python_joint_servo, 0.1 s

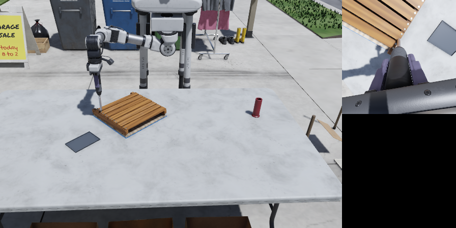R joints 86 104 -81 82 -77 101 -89, 650 -386 996, 0 0 -100, 100 -4 0, 34. Torso joints 570. Base. Camera 2082 -106 1727, -84 7 -54, 6 100 2
arm.servo_j([1.499, 1.821, -1.411, 1.436, -1.342, 1.761, -1.550])
arm.gripper.move(0.034)
torso.move(0.570)
base.move(0.000, 0.000, 0.000)

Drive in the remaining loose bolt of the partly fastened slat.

arm.servo_j([1.499, 1.822, -1.410, 1.436, -1.341, 1.762, -1.549])
arm.gripper.move(0.020)
